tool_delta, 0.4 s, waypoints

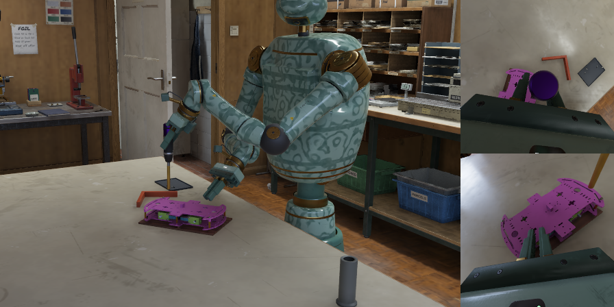R -65 547 1742, -59 60 -54, -66 2 75, 9. L -202 383 1781, -52 83 19, 32 -2 95, 32. Base. Camera 626, 0 23 97, 100 -1 0

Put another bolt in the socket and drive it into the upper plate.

R477586482489477520501 L463503471508500455468 B500500500
